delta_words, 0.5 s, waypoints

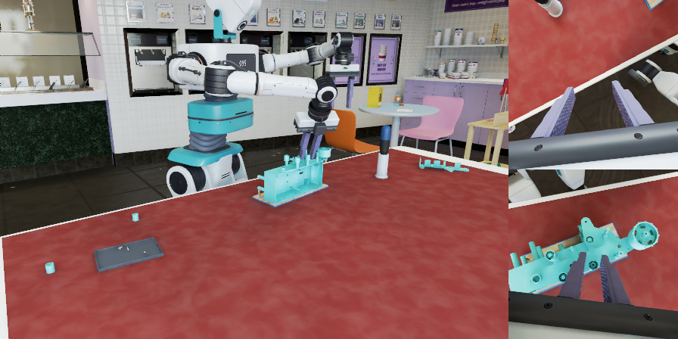R 177 320 1195, -10 87 47, 98 0 21, 25. L 359 203 1545, 0 100 0, -97 0 -25, 66. Base. Camera 462, 0 30 95, 100 1 0

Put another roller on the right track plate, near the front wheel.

R left 2 up 59 near 29 cw 2 tipleft 1 B500500500
